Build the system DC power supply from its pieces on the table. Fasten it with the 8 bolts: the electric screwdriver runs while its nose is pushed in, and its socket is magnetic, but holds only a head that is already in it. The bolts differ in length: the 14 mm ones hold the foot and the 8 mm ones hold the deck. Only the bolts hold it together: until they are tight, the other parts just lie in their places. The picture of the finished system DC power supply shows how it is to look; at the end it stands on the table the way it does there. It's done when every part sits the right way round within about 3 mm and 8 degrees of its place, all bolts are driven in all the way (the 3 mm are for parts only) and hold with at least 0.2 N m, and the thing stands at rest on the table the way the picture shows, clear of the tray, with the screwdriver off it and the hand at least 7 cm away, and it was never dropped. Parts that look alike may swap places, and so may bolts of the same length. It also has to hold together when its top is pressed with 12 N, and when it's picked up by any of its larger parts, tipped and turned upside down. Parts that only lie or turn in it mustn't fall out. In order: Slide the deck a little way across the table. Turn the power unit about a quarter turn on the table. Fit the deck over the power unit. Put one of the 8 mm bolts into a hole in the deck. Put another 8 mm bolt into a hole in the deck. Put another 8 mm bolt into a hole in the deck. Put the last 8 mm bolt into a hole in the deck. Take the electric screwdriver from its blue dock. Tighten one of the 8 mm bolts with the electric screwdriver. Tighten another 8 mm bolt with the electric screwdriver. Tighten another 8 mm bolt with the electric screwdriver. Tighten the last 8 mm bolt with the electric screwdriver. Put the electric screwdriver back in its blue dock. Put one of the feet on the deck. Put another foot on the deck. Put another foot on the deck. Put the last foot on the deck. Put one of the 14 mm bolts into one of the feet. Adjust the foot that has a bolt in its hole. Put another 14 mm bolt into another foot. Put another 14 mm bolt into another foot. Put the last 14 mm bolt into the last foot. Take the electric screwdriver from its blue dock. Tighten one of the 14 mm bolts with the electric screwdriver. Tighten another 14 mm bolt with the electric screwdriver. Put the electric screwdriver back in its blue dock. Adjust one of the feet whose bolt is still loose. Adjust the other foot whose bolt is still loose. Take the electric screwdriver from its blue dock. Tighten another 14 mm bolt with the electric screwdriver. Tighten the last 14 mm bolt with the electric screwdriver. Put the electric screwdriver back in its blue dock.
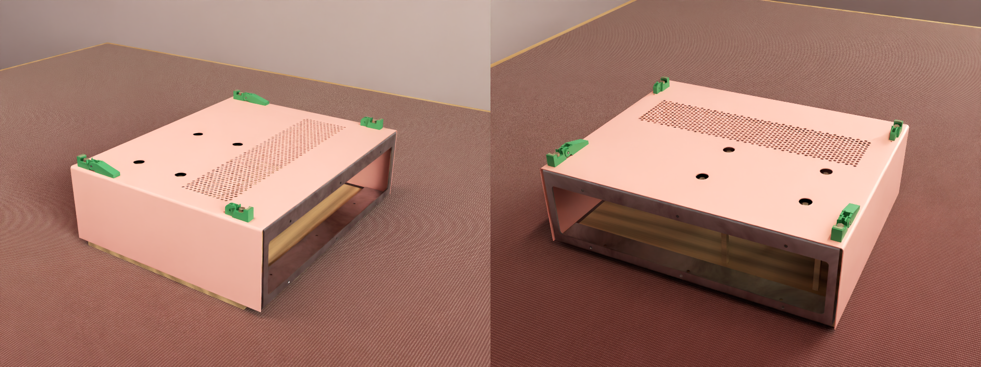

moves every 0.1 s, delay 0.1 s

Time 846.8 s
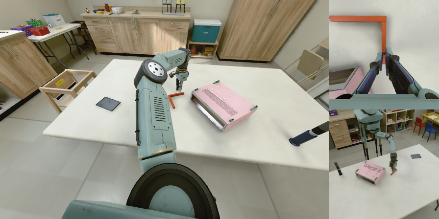C549 R525627411500600500472500596006e485553331

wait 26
R501504499
R501508498
R501512498500501500500
R501514498
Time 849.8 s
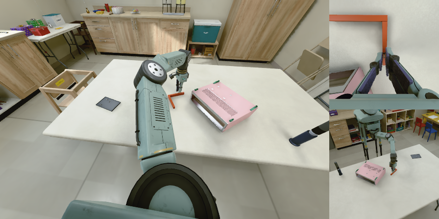C549 R526630410500600500472500596006e485554331

R501512499
R500508499
R500504500
R500503500500500500508
